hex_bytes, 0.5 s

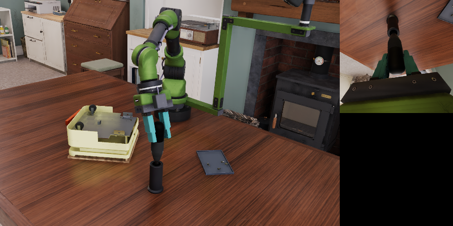R -9 418 801, 22 92 -31, 82 -1 57, 37. Camera 1362, 2 40 92, 100 -5 0

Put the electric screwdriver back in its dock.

8157FE83C800800800B50
